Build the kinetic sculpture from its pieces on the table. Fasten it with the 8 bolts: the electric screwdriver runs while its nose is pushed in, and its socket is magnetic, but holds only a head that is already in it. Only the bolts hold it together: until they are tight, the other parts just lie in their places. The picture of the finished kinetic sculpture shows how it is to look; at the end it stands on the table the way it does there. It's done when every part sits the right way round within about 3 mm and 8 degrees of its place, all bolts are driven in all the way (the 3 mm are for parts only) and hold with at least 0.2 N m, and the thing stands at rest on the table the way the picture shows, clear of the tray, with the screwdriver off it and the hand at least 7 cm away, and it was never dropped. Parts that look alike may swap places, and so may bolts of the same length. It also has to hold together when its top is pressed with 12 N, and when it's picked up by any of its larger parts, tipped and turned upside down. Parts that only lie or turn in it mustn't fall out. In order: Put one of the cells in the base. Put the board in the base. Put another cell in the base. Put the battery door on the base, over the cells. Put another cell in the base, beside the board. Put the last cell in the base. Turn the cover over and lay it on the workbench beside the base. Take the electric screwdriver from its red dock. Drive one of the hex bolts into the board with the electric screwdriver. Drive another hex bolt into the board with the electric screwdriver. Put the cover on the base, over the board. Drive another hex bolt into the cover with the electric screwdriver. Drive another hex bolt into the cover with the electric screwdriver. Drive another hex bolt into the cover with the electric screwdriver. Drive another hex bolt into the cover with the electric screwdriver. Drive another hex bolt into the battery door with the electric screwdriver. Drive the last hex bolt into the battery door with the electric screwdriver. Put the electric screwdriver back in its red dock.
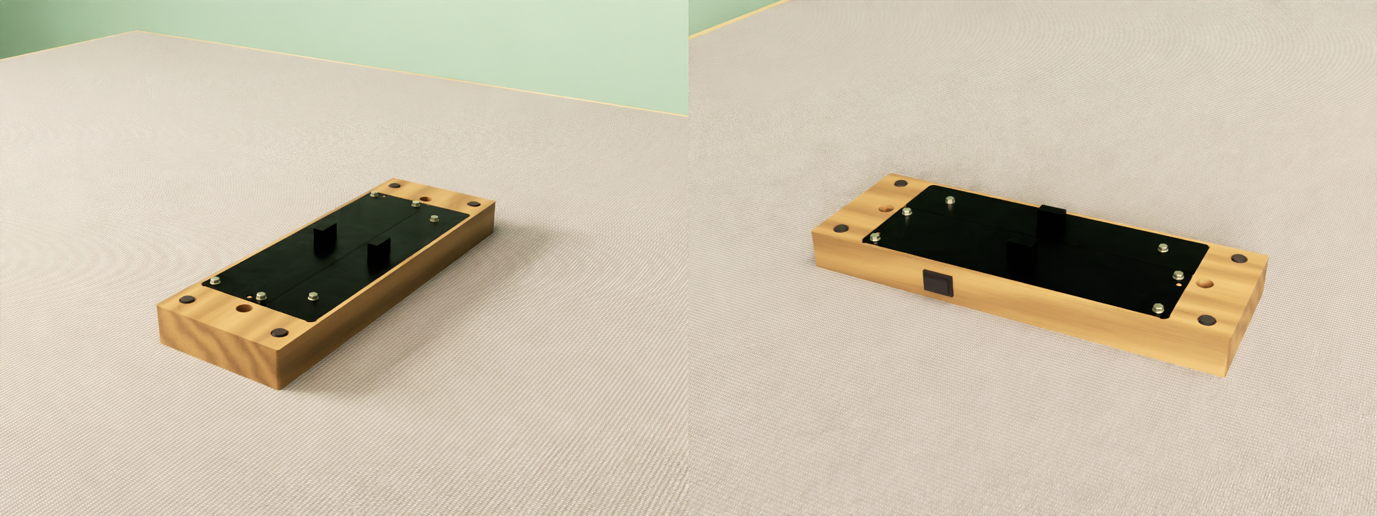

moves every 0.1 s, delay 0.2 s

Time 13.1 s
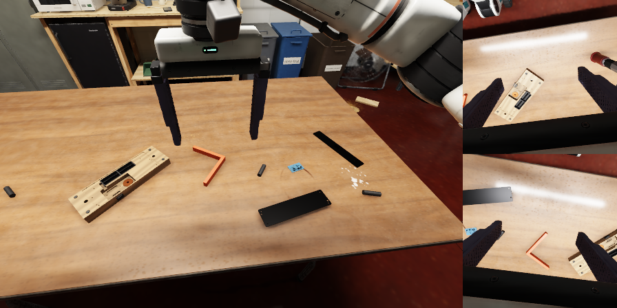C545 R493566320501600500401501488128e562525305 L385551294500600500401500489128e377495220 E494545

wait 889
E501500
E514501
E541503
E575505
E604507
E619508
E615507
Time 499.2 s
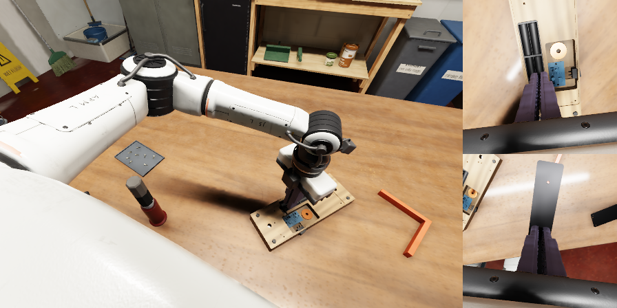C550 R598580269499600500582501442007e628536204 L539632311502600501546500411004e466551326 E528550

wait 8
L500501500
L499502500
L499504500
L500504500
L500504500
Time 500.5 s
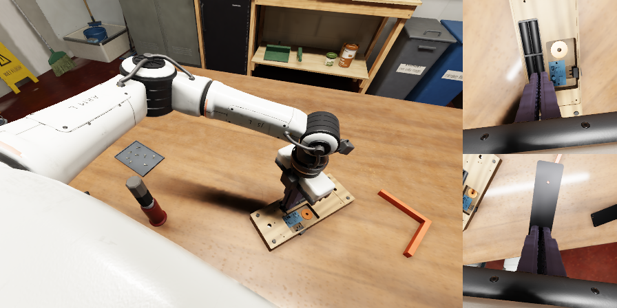C550 R598580269499600500582501442007e628536204 L539633311502600501546500411004e465552326 E528550

L500504500
L500504500
L501504500
L501503501
L501503501
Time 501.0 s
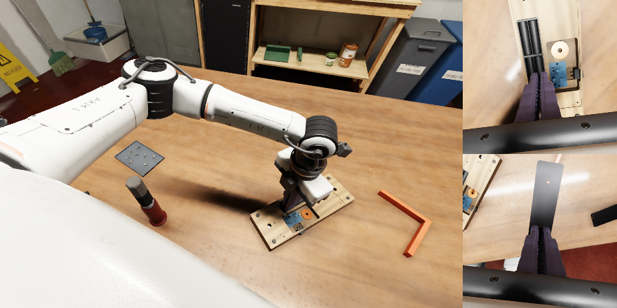C550 R598580269499600500582501442007e628536204 L539635311501600501546500411004e466553326 E528550

L500502500
hold
hold
hold
L500502500
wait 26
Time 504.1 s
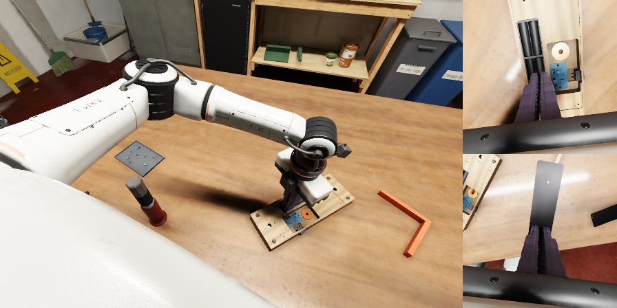C550 R598580269499600500582501442007e628536204 L539636311501600500546500411004e466553326 E528550

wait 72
L500496499
L500488500500500500528
L495478504500501500500
L485471508500504500500
L472475515500507500500
L461485522500511500500
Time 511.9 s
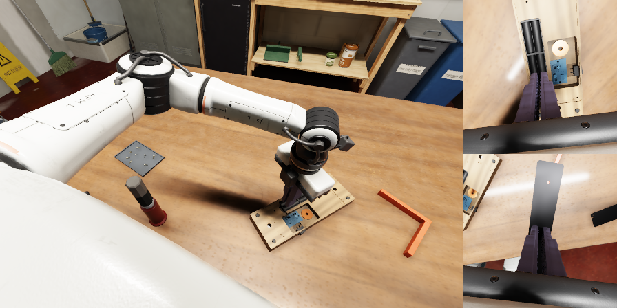C550 R598580269499600500582501442007e627536204 L536627313502600501544500410004e462549327 E528550

L455494525500513500500
L454497526499513501500
L454498526499513501500
L453497525500513501500
L453496524500513501500
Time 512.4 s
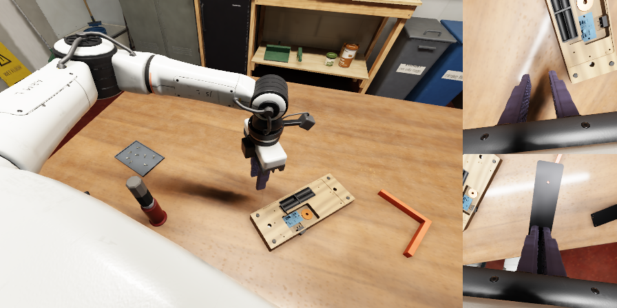C550 R598580269499600500582501442007e628536204 L513623326502600500522500402032e437545329 E528550

L454496523500513501500e458492491
L453497522500513501500
L451498522500513501500
L449499519500514501500
L447501514500514501500
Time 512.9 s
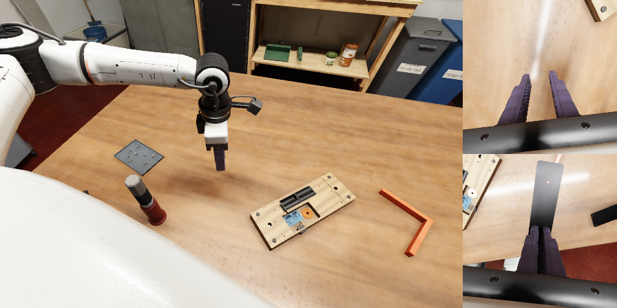C550 R598578269499600500582501442007e627535205 L487619339502600500498500400032e413541323 E528550

L448501509500514501500
L449500504500515500500e463495474
L449501498500515501500
L450501492500514501500
L450502488500514501500
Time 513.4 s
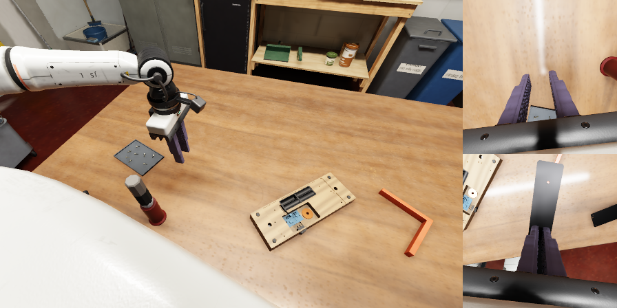C550 R598578269499600500582501442007e627535204 L459620343501600500471501404032e392539309 E528550

L451503486500514501500
L450503484500514501500
L449503484499513501500
L448503482499513500500
L449503480500513500500
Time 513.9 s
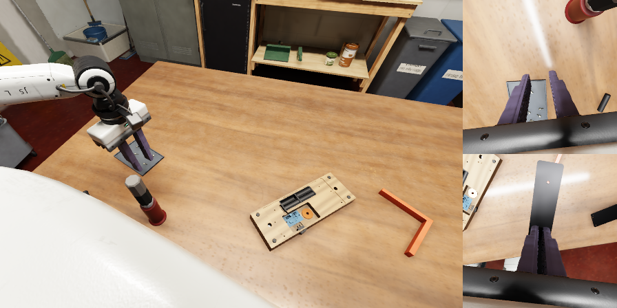C550 R598578269499600500582501442007e628535205 L431621335501600500447501415032e375539287 E528550

L450502479500513501500
L452501479500513501500
L454504481500513501500
L457508482500512501500e496497466
L467515487499509501500
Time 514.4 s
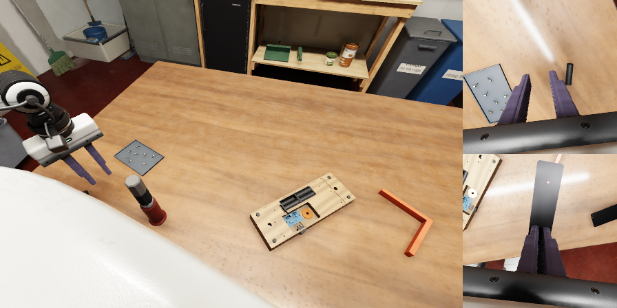C550 R598578269499600500582501442007e627535205 L405623325501600501428501431032e367535262 E528550

L480522494500505500500
L490523497500503500500
L495518499500501501500
L498511500
L500504500
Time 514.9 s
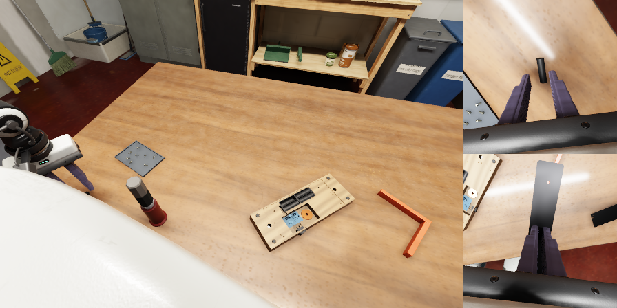C550 R598580269499600500582501442007e628536204 L394634321500600500422500438032e367536257 E528550

hold
hold
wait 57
L500502500
L500509498
L500514496e500504502
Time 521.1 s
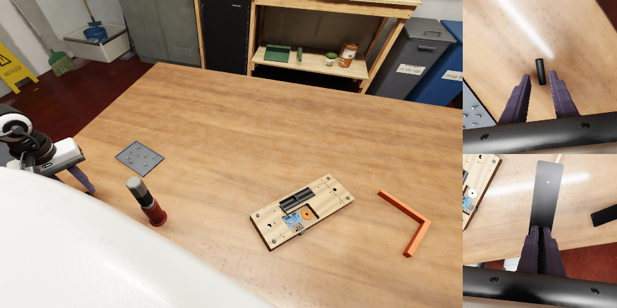C550 R598580269499600500582501442007e628536204 L394635321500600500422500438032e367536258 E528550

L500514497
L500510499
L500505499
hold
hold
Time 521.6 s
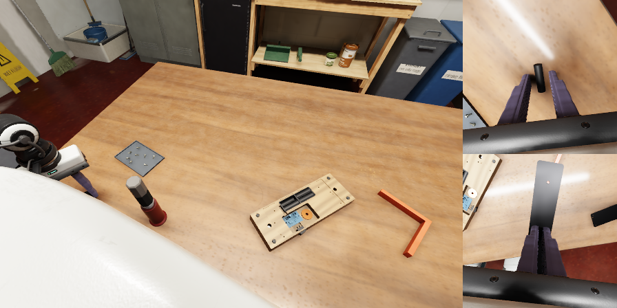C550 R598580269499600500582501442007e628536204 L394641319500600500422500438032e367537259 E528550

L500500500500500500468
hold
hold
hold
hold
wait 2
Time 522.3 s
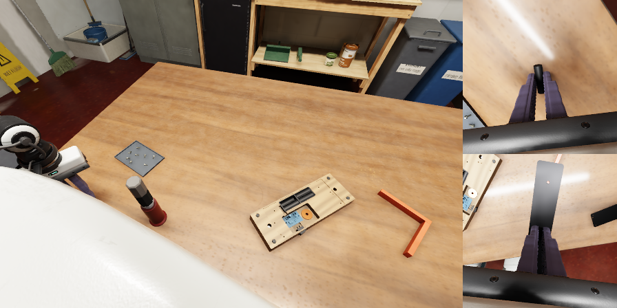C550 R598580269499600500582501442007e628536204 L394641319500600500422500438013e367537259 E528550

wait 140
L500499500
L500494501
L499486501
L501474501
L504464503500499500500e500499488
Re500501500 L514467511500495500500
L527477520500492500500e501505523
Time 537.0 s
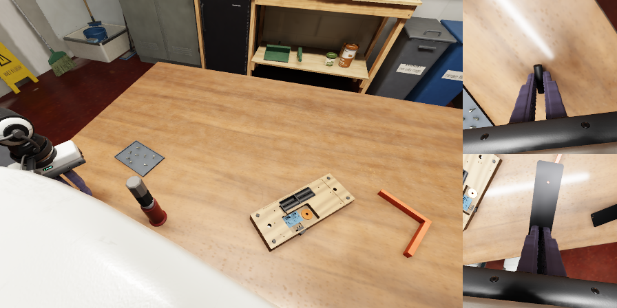C550 R598579269499600500582501442007e628536205 L394632320500600501422500438013e367536255 E528550

L537487529500490501500
L540495532500488501500
L541497531501488500500
L542497529502488500500
L543497525501488500500
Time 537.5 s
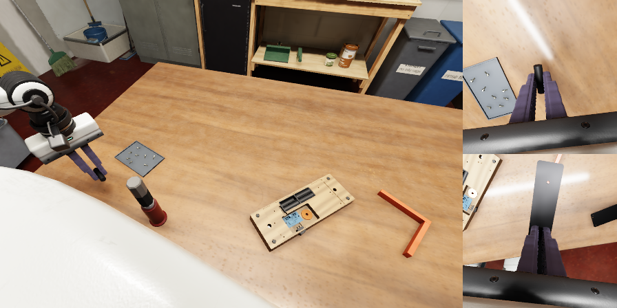C550 R598580269499600500582501442007e628536204 L411624333499600500434499425013e370538276 E528550

L544497521501487501500
L546498517501487501500
L549499512501487501500
L550499507501486501500
L550499503501486501500
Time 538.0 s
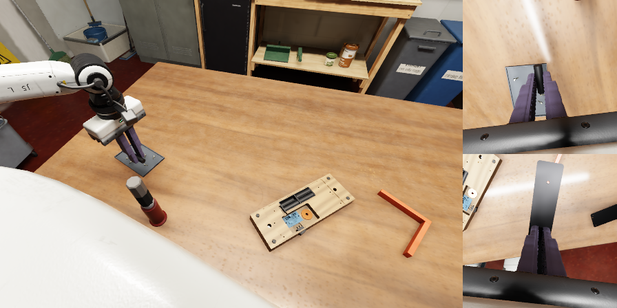C550 R598580269499600500582501442007e628536204 L436622345497600501454500411013e382540299 E528550

L549500497501486501500
L548500492501487500500
L548500488501487500500e533501526
L549501487500487501500
L549501485500487501500
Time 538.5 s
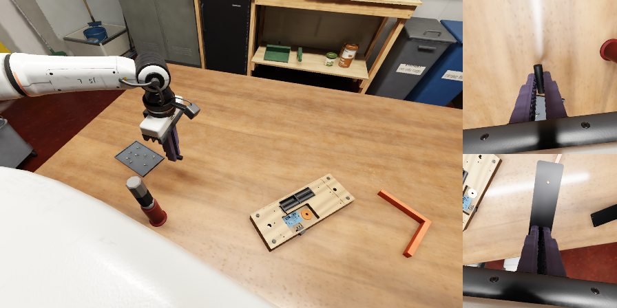C550 R598580269499600500582501442007e628536204 L462622343494600501478500403013e400542316 E528550

L549501483500488501500
L548500484500488501500
L548500485500487501500
L547499484500487501500e546500512
Re500501500 L547499482500488500500
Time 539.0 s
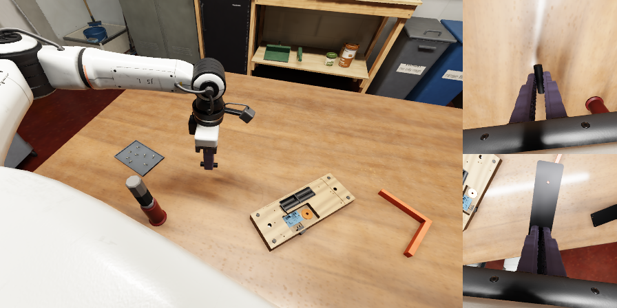C550 R598579269499600500582501442007e628535204 L489622335491600500501500400013e424543327 E528550

L546500481500488500500
L546502481500488501500
L547501482500488501500e549501499
L548502482500488501500
L547502483500488500500
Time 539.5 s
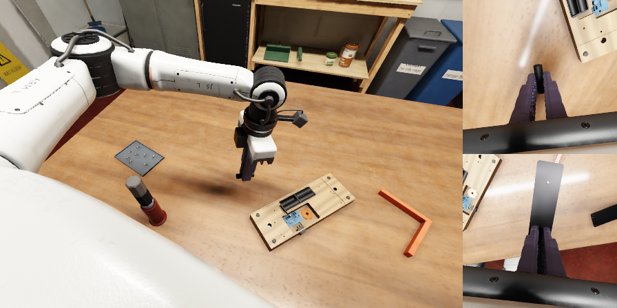C550 R598579269499600500582501442007e628536204 L514622325489599497525500403013e450545329 E528550

L546504483500488500500
L538508486500490500500
L528514490500493500500
L515516495
L505515498500499499500
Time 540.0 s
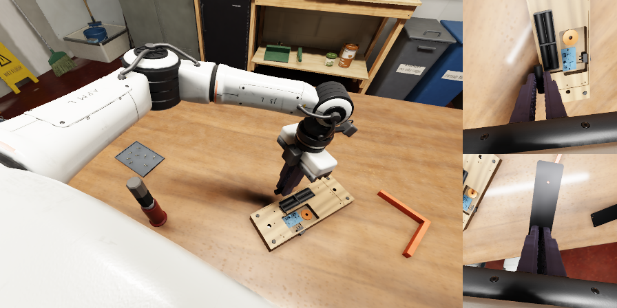C550 R598580269499600500582501442007e627536204 L537626316487599493544500410013e473550324 E528550

L500510500
hold
hold
hold
hold
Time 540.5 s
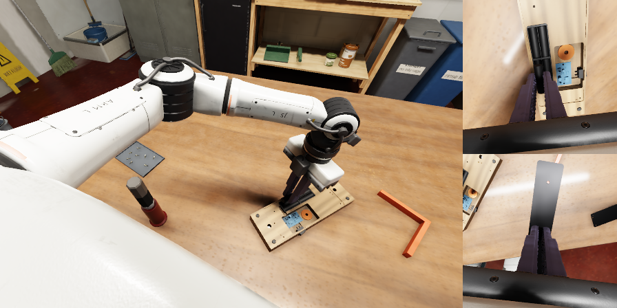C550 R598580269499600500582501442007e628536204 L540631315488599493546499411013e474552323 E528550

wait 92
L500502500
L500506500500500501500
L499509500
L500509500
L500507500
L502504501
